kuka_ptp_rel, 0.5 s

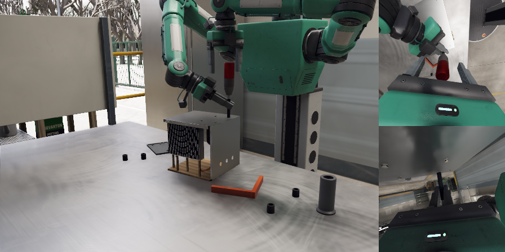R joints 119 0 -146 89 -146 -58 -122, 496 110 233, -51 69 -51, -83 -55 9, 10. L joints 109 33 -90 109 -71 94 147, 504 98 353, -1 -1 -100, -94 33 0, 86. Torso joints 616. Camera 1343 864 438, -64 -73 -24, -75 67 -3

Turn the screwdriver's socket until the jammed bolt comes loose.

R: PTP_REL {A1 0.23, A2 -0.13, A3 0.02, A4 0.16, A5 -0.06, A6 0.01, A7 0.14}
R: GRIP(23.7)
L: PTP_REL {A1 0.04, A2 0.00, A3 0.02, A4 0.09, A5 0.02, A6 0.00, A7 0.09}
